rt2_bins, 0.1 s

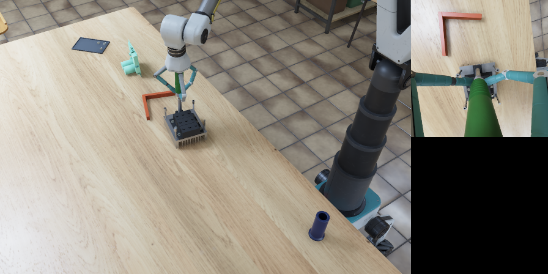R 527 -439 123, -4 -1 -100, -67 74 2, 20, tips 0 -17 165, 14 8 165, -14 7 165. Base. Camera 1102 589 1141, -39 -58 -72, -84 54 1

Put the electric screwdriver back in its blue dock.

0 128 128 133 128 128 128 248 128 128 128 128 128 128 128 128 128 128 128 128
